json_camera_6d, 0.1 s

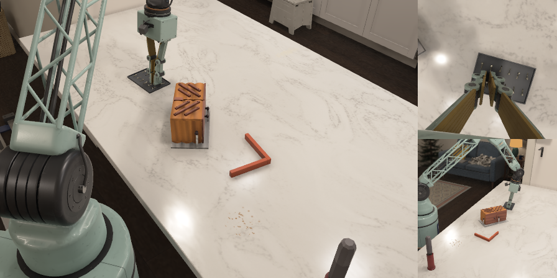R -197 -227 1489, -10 82 56, -76 -43 49, 8. Base. Camera 822, 0 -76 -65
{"arm": {"position": [-0.197, -0.227, 1.489], "rotation": [-0.646, 0.374, -0.665, -0.757, -0.427, 0.495], "gripper": 0.008}, "base": [0.000, 0.000, 0.000]}

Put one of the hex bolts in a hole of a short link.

{"arm": {"position": [-0.197, -0.227, 1.490], "rotation": [-0.645, 0.371, -0.668, -0.757, -0.428, 0.493], "gripper": 0.005}, "base": [0.000, 0.000, 0.000]}
